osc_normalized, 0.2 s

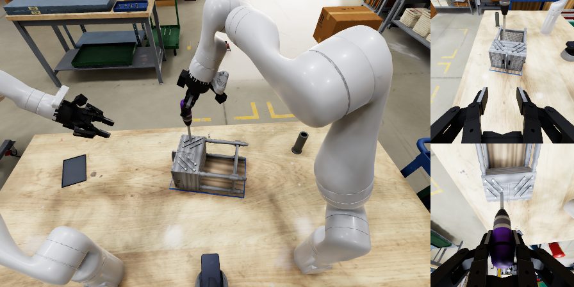R 462 51 348, 10 38 -92, -97 26 1, 33. L 471 347 264, 0 -78 -62, -100 0 0, 50. Camera -84 -5 821, 63 -4 -77, -7 -100 0

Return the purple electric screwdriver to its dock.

[0.010, -0.097, 0.062, 0.000, 0.000, 0.000, 0.49, 0.000, 0.000, 0.000, 0.000, 0.000, 0.000, -0.17]
